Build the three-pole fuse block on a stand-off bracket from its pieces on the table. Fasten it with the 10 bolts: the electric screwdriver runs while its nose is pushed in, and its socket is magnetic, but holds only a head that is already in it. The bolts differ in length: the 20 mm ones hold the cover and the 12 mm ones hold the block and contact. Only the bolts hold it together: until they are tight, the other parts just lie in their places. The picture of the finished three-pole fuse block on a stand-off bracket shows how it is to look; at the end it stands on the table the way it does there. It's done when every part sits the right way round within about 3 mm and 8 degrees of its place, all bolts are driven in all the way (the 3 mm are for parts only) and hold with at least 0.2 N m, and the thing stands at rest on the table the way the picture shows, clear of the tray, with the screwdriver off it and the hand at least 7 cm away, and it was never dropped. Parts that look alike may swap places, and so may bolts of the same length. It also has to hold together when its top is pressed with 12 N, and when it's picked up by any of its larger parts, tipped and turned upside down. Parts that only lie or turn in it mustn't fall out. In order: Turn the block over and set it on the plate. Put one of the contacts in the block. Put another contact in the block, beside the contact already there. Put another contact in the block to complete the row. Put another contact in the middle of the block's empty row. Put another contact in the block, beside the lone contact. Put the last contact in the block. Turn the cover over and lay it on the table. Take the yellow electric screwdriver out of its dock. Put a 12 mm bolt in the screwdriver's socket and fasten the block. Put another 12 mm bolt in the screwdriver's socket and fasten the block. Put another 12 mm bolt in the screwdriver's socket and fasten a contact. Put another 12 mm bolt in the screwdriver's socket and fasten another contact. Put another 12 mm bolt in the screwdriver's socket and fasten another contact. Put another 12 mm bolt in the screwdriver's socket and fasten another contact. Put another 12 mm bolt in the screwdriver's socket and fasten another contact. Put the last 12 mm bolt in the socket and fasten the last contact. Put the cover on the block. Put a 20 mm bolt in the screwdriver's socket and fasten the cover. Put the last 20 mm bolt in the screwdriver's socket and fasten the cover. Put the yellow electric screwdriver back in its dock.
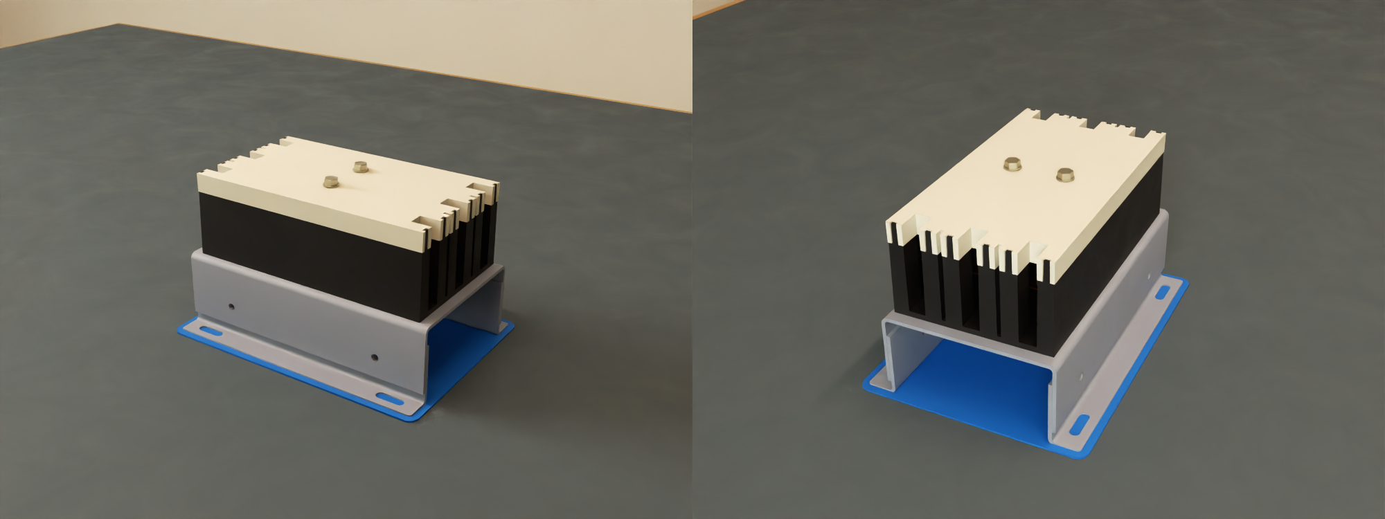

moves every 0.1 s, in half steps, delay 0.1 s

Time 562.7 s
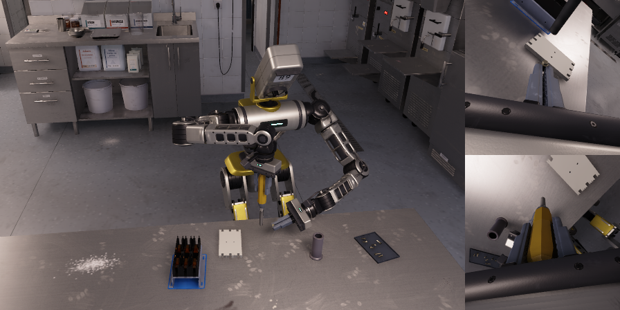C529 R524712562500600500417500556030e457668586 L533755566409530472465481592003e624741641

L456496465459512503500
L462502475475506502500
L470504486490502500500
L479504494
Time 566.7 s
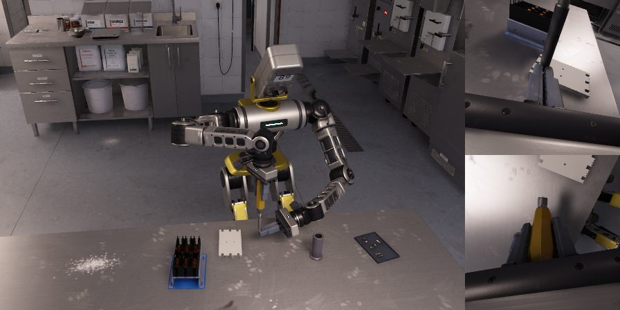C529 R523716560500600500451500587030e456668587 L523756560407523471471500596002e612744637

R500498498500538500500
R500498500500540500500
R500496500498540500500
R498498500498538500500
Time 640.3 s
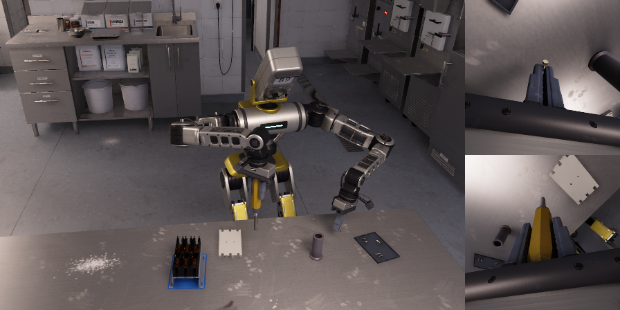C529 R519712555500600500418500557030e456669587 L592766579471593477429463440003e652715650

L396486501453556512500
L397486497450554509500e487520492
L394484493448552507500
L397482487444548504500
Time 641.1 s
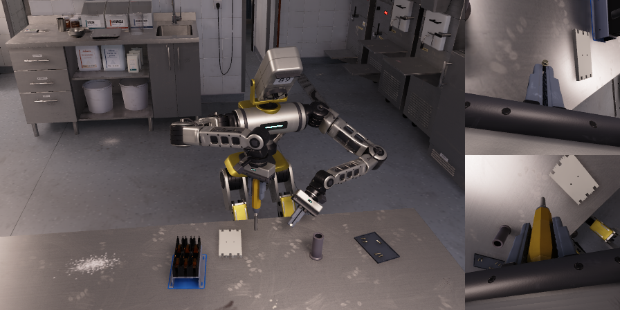C529 R519712555500600500418500557030e456669587 L547759575436558450424450541003e641727643

L415482452432532496500
L423480441434526494500
L433486435438520495500
L444492439450514497500e440526473
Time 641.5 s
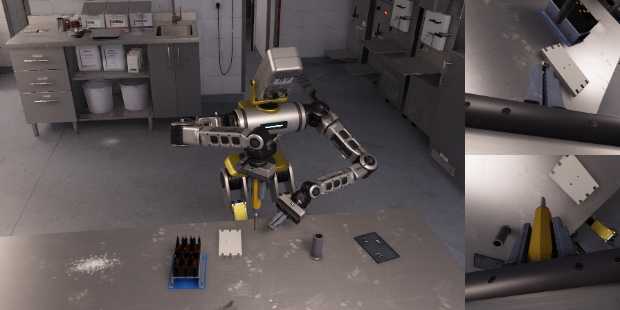C529 R519712555500600499418500557030e456669587 L529755565425534443436481574003e629732634

L454500449466508498500e445524480
L466504461480504498500e454518483
L475506471
L483506481
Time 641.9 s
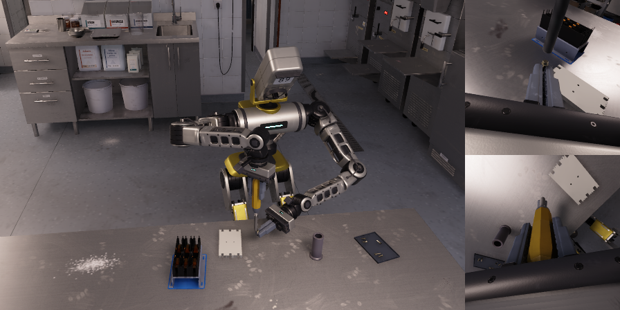C529 R519712555500600500418500557030e456669587 L520755555421521442441500580003e619735630

L490504488
L495502493
hold
hold
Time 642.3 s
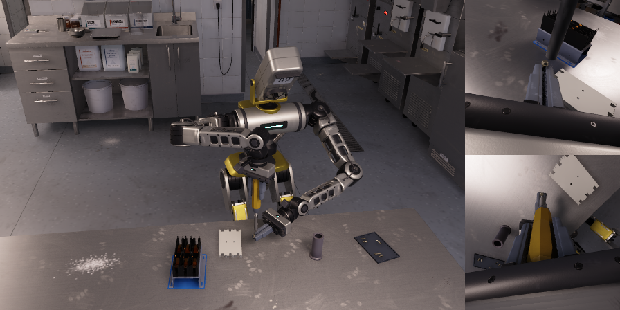C529 R519712555500600500418500557030e456669587 L518756553422522442440500580003e617735629

hold
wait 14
R496502497
R492508490
R492512486
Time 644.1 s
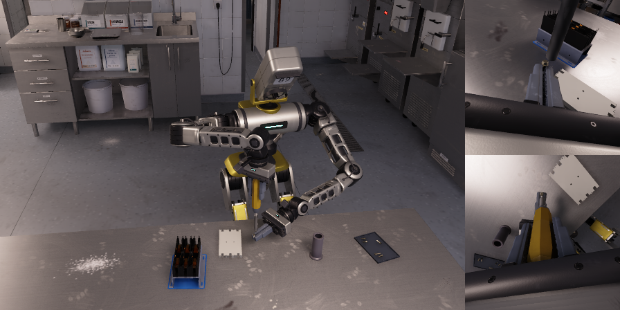C529 R519712554500600499417500557030e455670587 L518756553422522442440500580003e617735629

R496512491
R498510498
R500506500
R500504500500504500500
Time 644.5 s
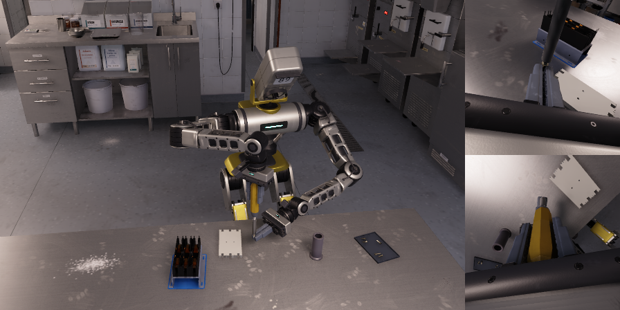C529 R518715553500600500418500557030e455671587 L518756553422522442440500580003e617735629

R500502500500512500500
R500500500500522500500
R500498500500532500500
R500498500500538500500
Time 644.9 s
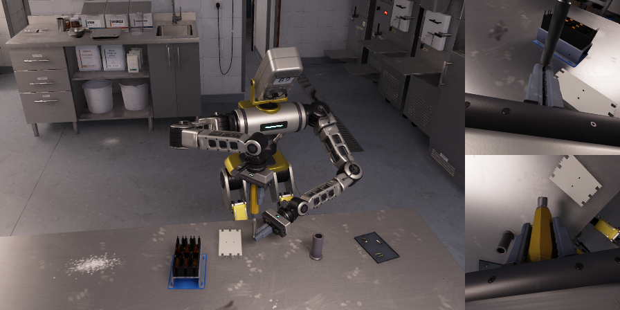C529 R518716553500600500425500566030e455671587 L518756553422522442440500580003e617735629

R500500500500538500500
R498500500500538500500
R500500500500540500500
R500500500498540502500
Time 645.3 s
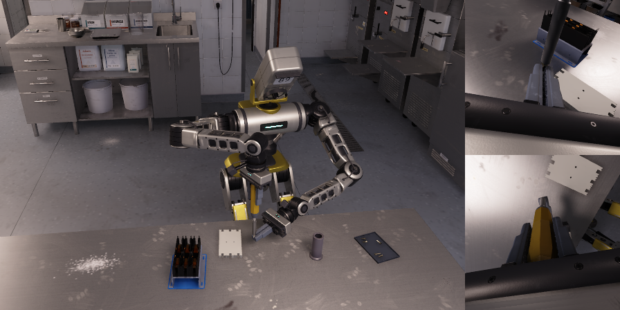C529 R517716552500600500447500585030e455670587 L518756553422522442440500580003e617735629

R500500500498538502500
R500500500500538500500
R500500500500540500500
R500500500498538500500e499490504
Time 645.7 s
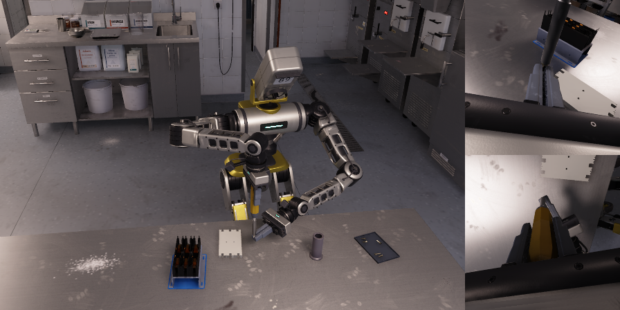C529 R517716553500600501474499596030e455670587 L518756553422522442440500580003e617735629

R500500502498538500500
R500500500498540500500
R500498500500540500500
R500498500500520500500
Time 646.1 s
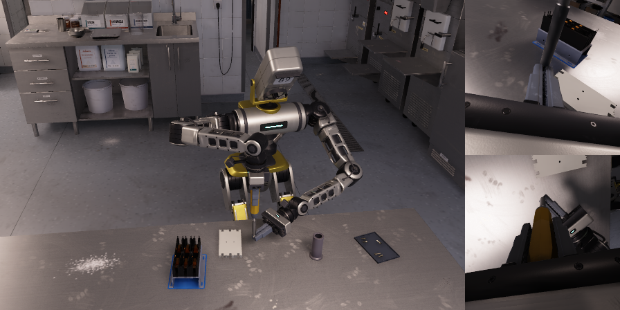C529 R517716553500600500503500600030e455668588 L518756553422522442440500580003e617735629

R500498500498490500500
R500498500498468500500
R500498500498460500500
R500500500498460500500
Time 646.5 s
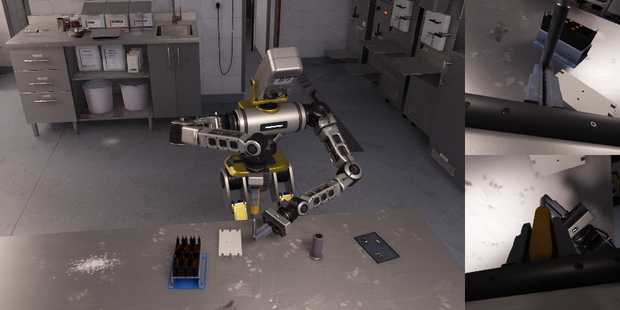C529 R517716553500600500494500600030e455669588 L518756553422522442440500580003e617735629

R500498498500460500500
R500498498500470500500
R500498500498486500500
hold
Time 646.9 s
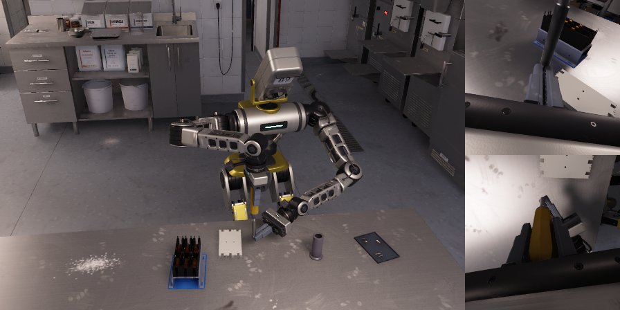C529 R517716553500600500470500595030e455670587 L518756553422522442440500580002e617735629

hold
hold
hold
hold
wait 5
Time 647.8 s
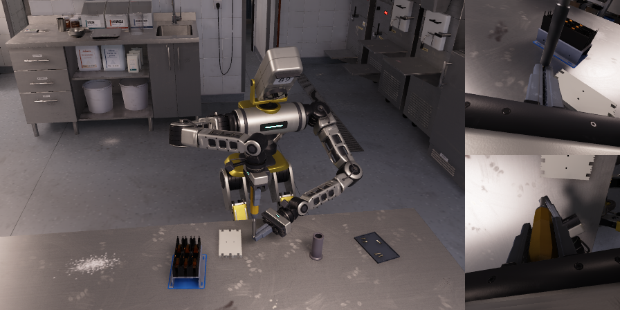C529 R517716553500600500470500595030e455670587 L518756553422522442440500580002e617735629

L500500502500500500515
L500500502500500500513
hold
hold
hold
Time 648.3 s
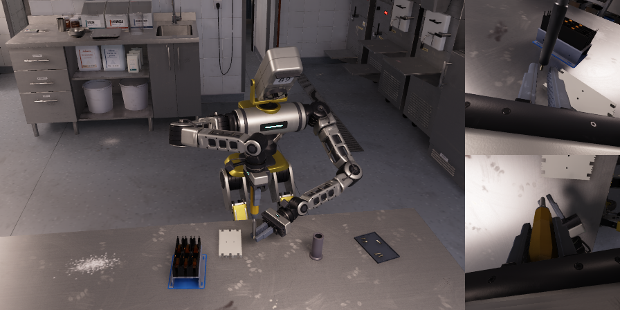C529 R517716553500600499470501595030e454670587 L518756553422522442440500580015e617735629

R500498500502500500500
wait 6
L500500500
hold
hold
hold
hold
hold
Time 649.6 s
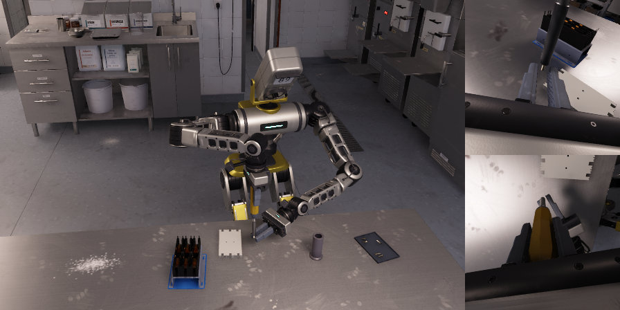C529 R517716553500600500470500595030e455670587 L518756553422522442440500580015e617735629

hold
hold
hold
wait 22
R496492501 L509498506
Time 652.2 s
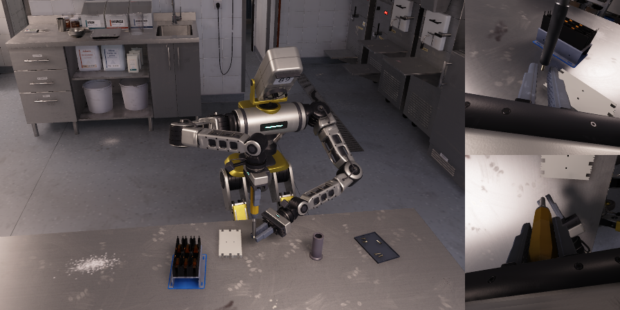C529 R517716553500600500470500595030e455670587 L518756553422522442440500580015e617735629

R484476499 L528494523502500498500
R464466497 L551494542511498498503
R434472494 L567500557527494495500
R412484490 L576508563542490492500
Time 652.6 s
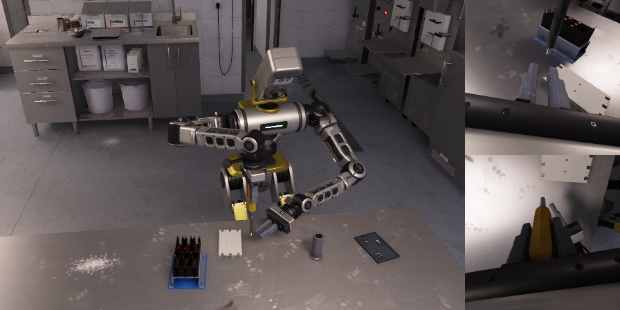C529 R512711552500600500469500595030e450669590 L525755559423526442439496579018e627735636

R403488488 L584516560551486489500e569466535
R403490488 L594520552555482488500
R403490488e449510535 L603522537555480486500
R405490487 L608524522554478485500
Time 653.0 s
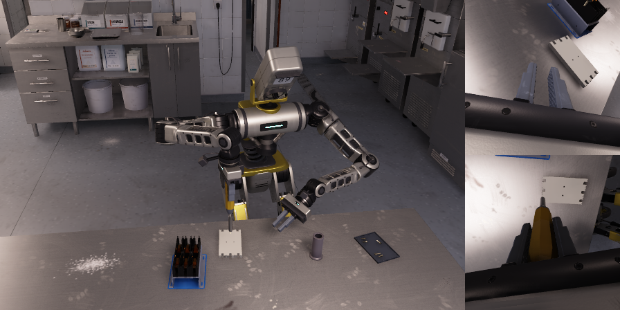C529 R491709550500600500469500595030e437672597 L544758571432553449429474566018e641727643

R413490488 L609522514552474485500e540448515
R423494490 L610520508548472482500
R434496492 L611518502546472482500
R452502495 L613516496544470482500
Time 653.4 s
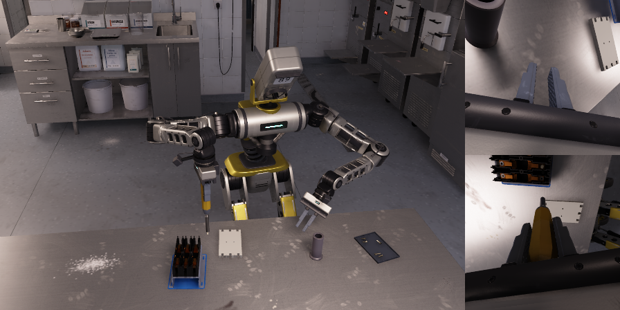C529 R473708547500600500469500595030e430675603 L568763574449576461416464539018e648718646

R474512495 L616514491540470481500
R490518498 L614512486536470480500
R498516498 L613512484534468480500
R498508498 L610512479531468477500
